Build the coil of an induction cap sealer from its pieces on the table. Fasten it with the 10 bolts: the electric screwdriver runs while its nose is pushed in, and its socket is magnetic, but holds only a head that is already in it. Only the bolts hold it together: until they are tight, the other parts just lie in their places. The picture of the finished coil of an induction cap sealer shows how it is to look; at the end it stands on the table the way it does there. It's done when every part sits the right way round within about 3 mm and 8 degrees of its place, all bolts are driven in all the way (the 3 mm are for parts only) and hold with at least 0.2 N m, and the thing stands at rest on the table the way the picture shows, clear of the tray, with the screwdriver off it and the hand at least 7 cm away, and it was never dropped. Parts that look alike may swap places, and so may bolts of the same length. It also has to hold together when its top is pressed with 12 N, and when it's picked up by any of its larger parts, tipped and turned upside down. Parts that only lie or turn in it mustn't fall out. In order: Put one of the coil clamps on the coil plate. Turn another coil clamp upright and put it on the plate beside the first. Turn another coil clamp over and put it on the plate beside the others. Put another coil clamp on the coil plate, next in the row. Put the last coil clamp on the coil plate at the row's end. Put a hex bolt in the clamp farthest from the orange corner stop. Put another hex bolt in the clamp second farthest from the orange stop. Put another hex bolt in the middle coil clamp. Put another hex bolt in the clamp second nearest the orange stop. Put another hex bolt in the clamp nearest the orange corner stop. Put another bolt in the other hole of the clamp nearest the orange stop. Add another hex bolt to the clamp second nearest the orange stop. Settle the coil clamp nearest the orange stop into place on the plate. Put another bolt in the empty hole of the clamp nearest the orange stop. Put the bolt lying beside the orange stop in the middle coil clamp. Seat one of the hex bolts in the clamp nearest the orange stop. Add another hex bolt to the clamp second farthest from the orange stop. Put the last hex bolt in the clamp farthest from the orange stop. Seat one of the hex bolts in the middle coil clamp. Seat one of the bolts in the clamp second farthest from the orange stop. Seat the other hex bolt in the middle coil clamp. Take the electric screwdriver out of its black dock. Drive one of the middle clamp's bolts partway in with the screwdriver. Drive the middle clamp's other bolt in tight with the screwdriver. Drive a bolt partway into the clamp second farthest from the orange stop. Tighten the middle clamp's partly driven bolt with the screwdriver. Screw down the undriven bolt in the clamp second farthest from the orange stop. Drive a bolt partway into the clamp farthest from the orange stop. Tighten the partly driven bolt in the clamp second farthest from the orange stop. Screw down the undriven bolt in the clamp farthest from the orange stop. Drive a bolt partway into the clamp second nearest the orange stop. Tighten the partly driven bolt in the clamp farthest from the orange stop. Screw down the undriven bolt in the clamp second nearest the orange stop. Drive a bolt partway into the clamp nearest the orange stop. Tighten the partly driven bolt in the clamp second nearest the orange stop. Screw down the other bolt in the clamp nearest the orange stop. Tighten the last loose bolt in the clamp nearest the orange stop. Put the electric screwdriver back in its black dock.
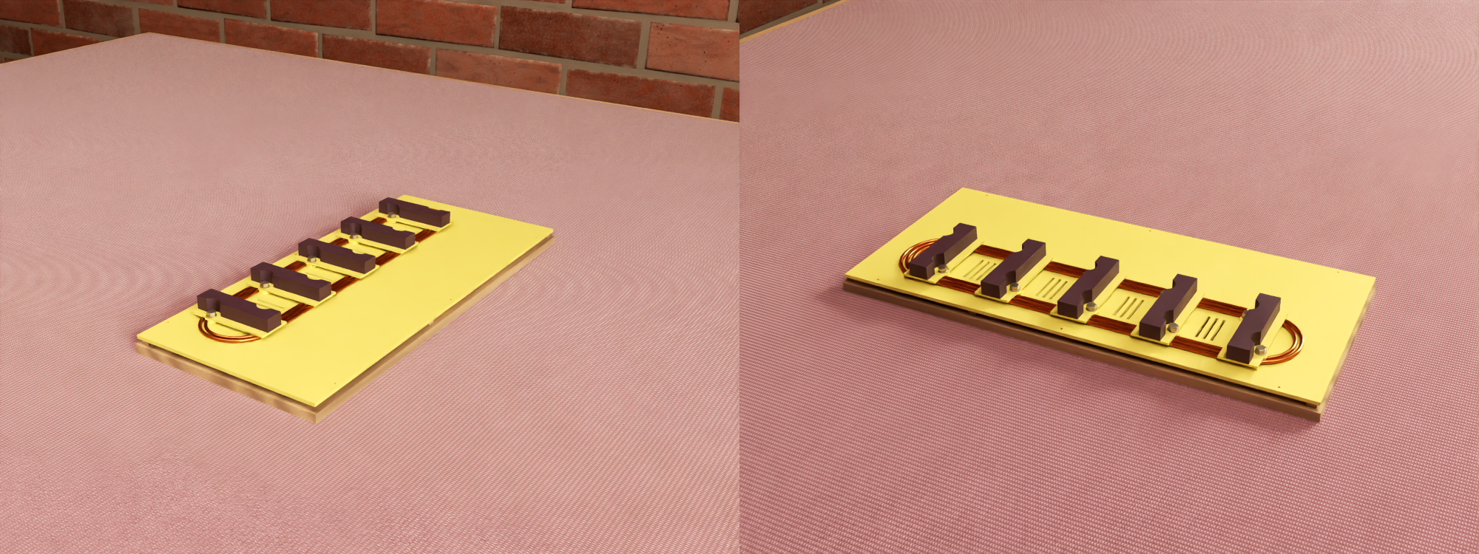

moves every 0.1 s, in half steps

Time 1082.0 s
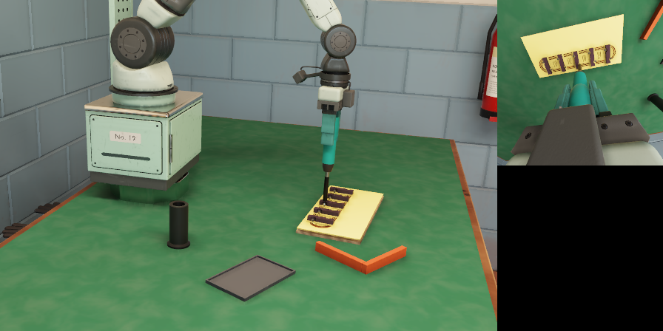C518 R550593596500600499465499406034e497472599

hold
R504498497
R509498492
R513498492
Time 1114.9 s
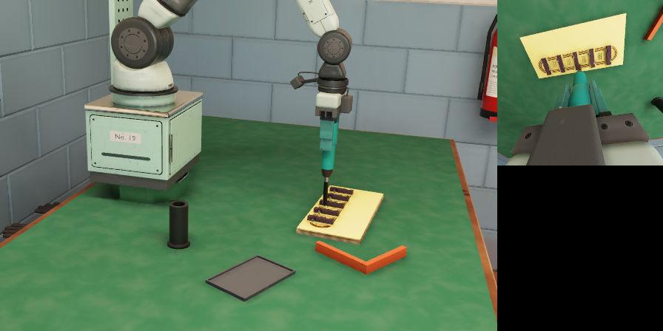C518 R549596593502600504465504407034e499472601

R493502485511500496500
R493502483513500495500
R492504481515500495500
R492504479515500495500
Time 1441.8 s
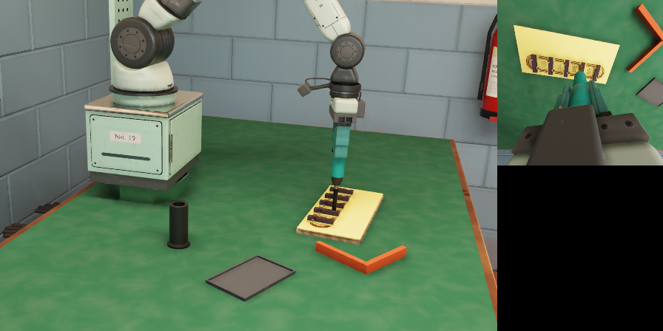C518 R554596584500600500499500400034e502476596

R498508500
hold
hold
hold
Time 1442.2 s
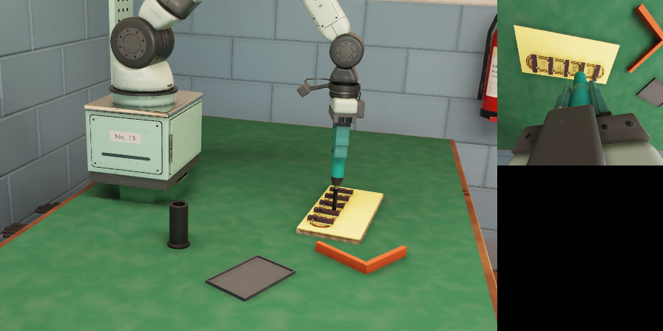C518 R554597584501600500499500400034e502476596

hold
R500504500
R500498500
R500498500
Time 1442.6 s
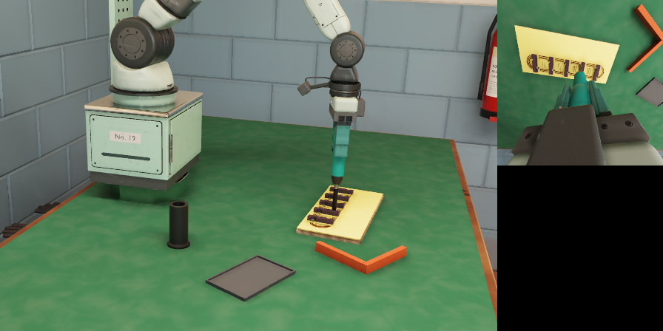C518 R554596584501600500499500400034e501476596

hold
hold
hold
hold
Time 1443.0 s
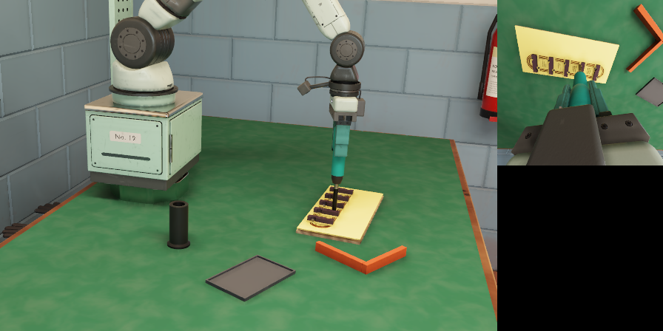C518 R554596584501600500499500400034e501476596

hold
hold
hold
hold
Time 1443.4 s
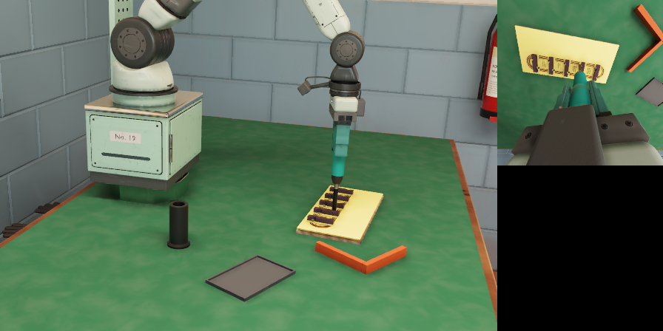C518 R554596584501600500499500400034e501476596

hold
hold
hold
hold
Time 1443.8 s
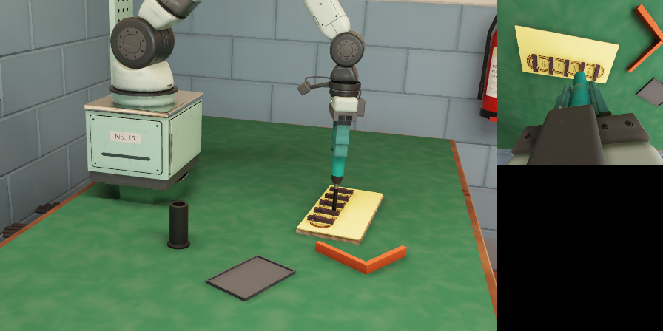C518 R554596584501600500499500400034e501476596

hold
hold
hold
hold
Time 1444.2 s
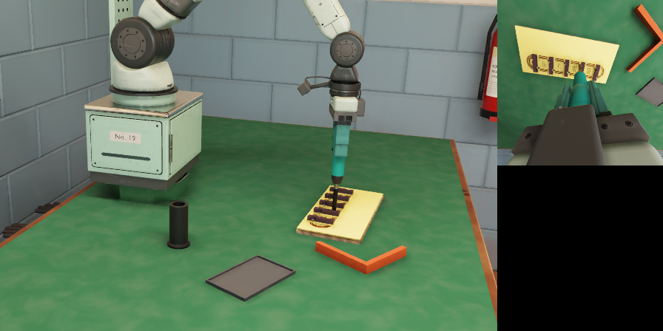C518 R554596584501600500499500400034e501476596

hold
hold
hold
hold
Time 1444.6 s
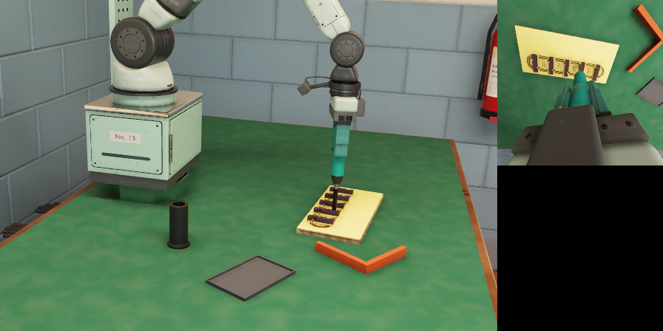C518 R554596584501600500499500400034e501476596

hold
hold
hold
hold
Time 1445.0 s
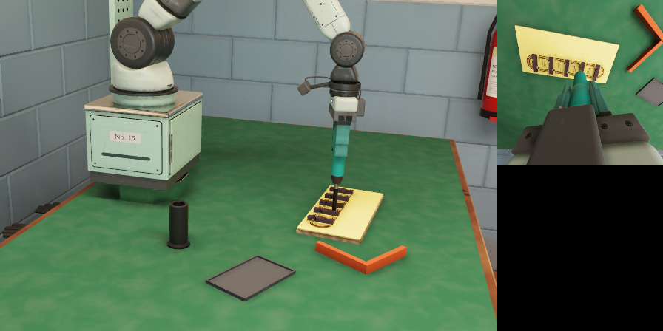C518 R554596584501600500499500400034e501476596

hold
hold
hold
hold
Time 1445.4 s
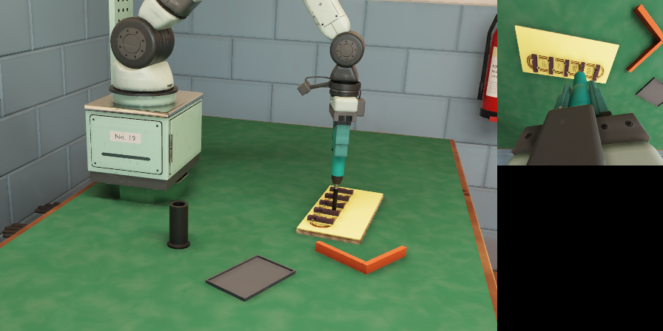C518 R554596584501600500499500400034e501476596

hold
hold
hold
hold
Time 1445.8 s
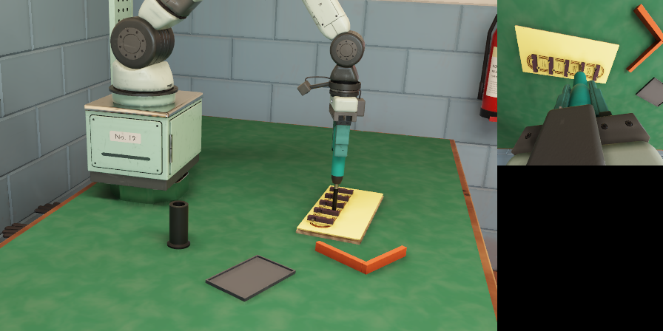C518 R554596584501600500499500400034e501476596

hold
hold
hold
R500504502
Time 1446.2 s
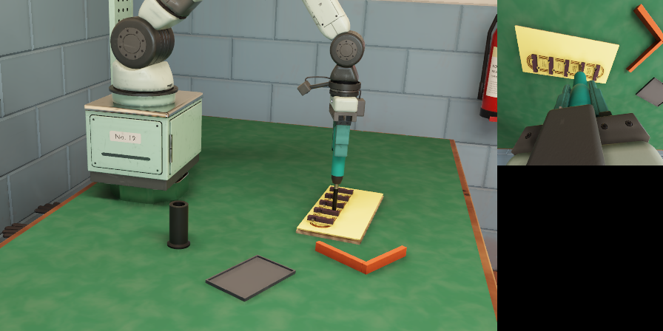C518 R554596584501600500499500400034e501476596

R501504506498500500500
R504504509494500501500
R505504513492500501500
R507504515491500504500
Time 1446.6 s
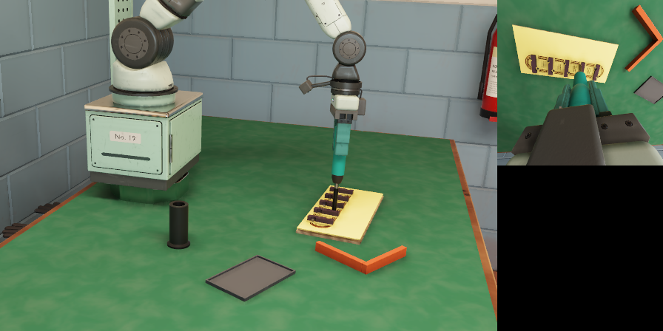C518 R554596586499600495499495400034e502476600

R508506519489500504500
R508506521487500505500
R508506523487500505500
R510508522487500505500
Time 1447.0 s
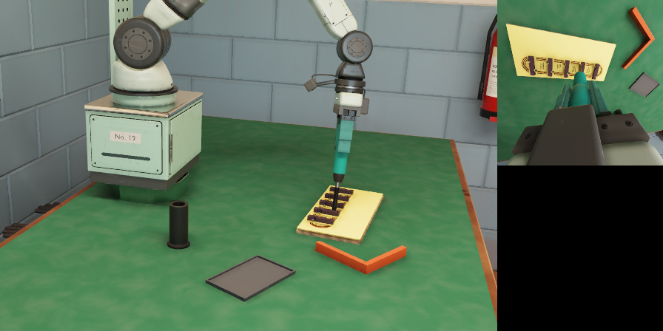C518 R556596590494598482499482402034e506478610

R510508521487500505500
R508508521487500505500
R508508521486498503500
R508510523487498505500
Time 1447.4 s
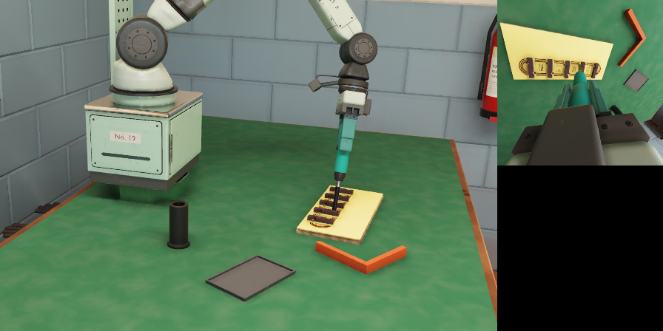C518 R558597595489595470501470405034e509482620

R508510521487500505500
R506508519488500502500
R505508517490500502500
R505506515492500501500
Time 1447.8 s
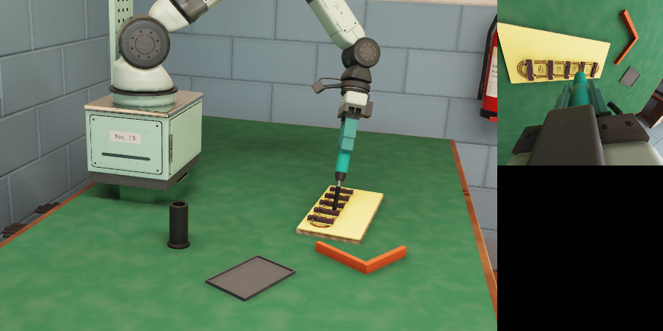C518 R559599598486591460502460408034e512486629

R504504511494500501500
R503502507498500500500
R501500504500500500500
R501496506
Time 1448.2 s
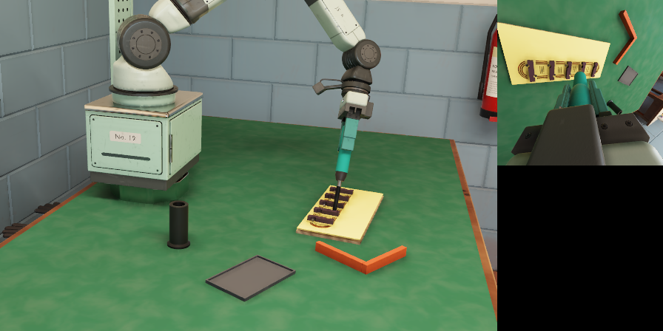C518 R560599600485590458502458409034e512488632

R501490504
R500480502
R495472493504504497500
R485470472513512492500
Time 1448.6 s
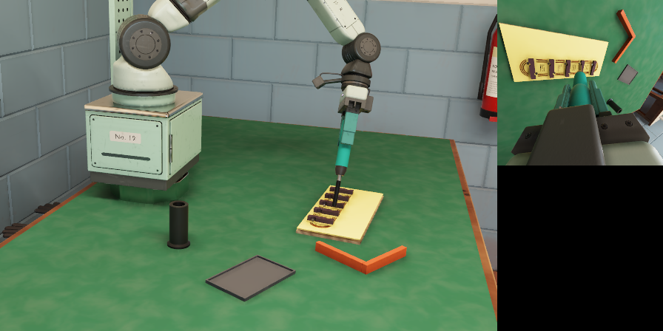C518 R559595599486591461499460408034e510485630

R475472454518518487500
R469476443521522484500
R469484441521524484500
R468488439522524486500
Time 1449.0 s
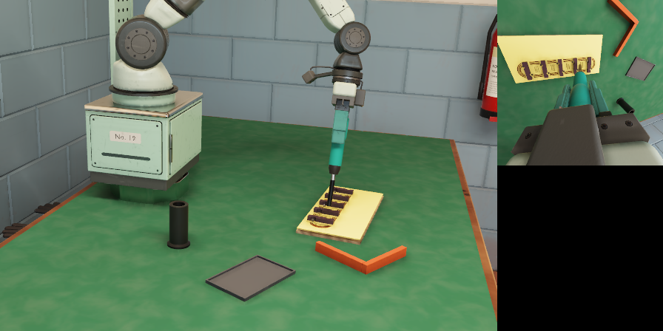C518 R553591587492597478480477405034e504476617

R468492439520526486500
R468494439520528488500
R469498441521526490500
R471500442519524490500
